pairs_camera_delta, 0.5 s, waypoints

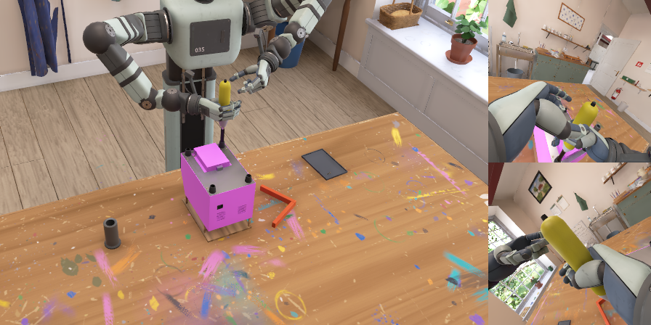R -16 -173 1615, 94 -20 29, 35 61 -72, 0, tips 11 48 96, 17 37 103, 4 32 100, -9 37 100. L -20 -224 1568, -90 42 -9, -35 -61 71, 36, tips 13 -6 104, 13 -72 105, 5 -37 62, -8 -34 55. Base. Camera 1218, 7 -77 -63

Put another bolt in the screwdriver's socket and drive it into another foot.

R: position x=+0 y=+2 z=+1 rotation rx=+0.1 ry=+0.0 rz=+0.0 grip=+1 thumb thumb_x=+5 thumb_y=+16 thumb_z=-10 index index_x=-2 index_y=-15 index_z=-8 middle middle_x=+0 middle_y=-1 middle_z=-1 ring ring_x=+0 ring_y=-1 ring_z=+0 | L: position x=-4 y=+2 z=+0 rotation rx=+0.0 ry=+0.0 rz=-0.1 grip=+1 thumb thumb_x=+0 thumb_y=+0 thumb_z=+0 index index_x=+0 index_y=+0 index_z=+0 middle middle_x=+0 middle_y=+0 middle_z=+0 ring ring_x=+0 ring_y=+0 ring_z=+0 | base forward=+0 left=+0 turn_left=+0.0
